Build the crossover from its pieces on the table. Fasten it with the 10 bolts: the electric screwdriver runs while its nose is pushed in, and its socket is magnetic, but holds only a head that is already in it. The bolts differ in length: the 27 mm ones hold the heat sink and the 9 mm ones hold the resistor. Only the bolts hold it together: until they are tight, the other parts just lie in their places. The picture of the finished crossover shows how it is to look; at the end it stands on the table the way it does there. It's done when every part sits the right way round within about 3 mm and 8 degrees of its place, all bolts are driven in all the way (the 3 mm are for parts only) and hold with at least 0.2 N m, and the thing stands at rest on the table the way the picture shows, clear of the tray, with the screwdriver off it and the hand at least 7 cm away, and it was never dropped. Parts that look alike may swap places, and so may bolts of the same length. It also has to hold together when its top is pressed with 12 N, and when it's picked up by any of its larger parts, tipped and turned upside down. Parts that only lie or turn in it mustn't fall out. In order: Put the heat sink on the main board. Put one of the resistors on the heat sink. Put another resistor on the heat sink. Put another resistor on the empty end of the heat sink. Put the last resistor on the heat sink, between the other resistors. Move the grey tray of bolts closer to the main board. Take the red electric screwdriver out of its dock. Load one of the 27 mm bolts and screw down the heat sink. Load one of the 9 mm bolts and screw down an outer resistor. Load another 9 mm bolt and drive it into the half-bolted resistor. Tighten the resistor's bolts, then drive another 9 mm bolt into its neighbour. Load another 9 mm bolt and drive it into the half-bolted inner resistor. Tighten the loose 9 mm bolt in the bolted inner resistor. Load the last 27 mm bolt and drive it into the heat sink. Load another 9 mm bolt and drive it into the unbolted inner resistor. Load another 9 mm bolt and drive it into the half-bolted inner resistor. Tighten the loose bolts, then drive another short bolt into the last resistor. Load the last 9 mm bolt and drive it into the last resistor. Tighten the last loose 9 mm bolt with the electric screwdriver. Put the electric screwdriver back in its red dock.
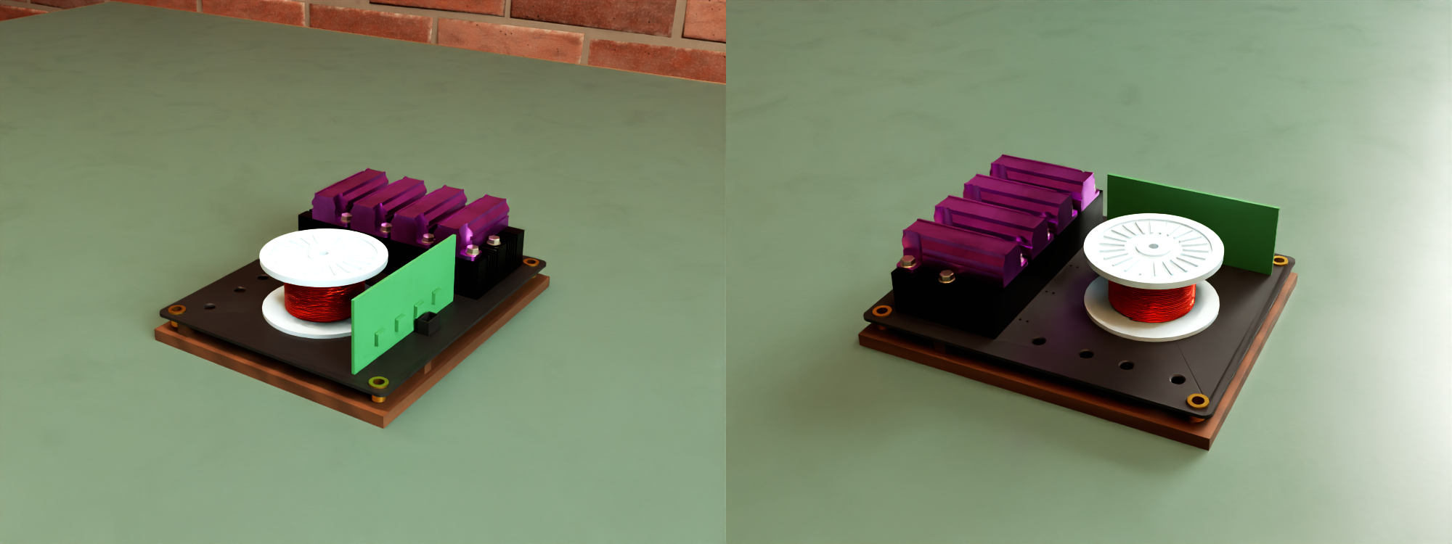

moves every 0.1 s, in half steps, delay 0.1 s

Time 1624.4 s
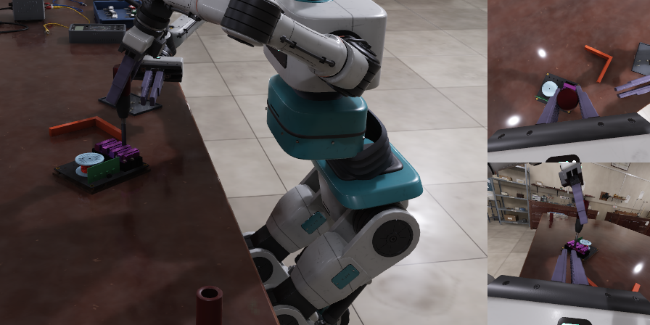C525 R448664685497525403400498502010e491630812 L436649652460591508522502597037e503587583

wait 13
R499500497500500500490
R494500490 L500502500
R487502479502498501500 L500508500
R475504463502492501500 L500514500
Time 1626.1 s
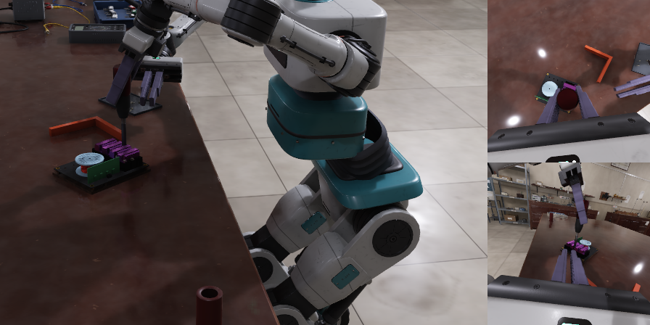C525 R447664684498525403400498502010e489630811 L436649652460591508522502597037e503587583

R463506447504488500500e432498449 L500516500
R451506432506482501500 L500516500
R442504423508476502500
R440502419508472502500
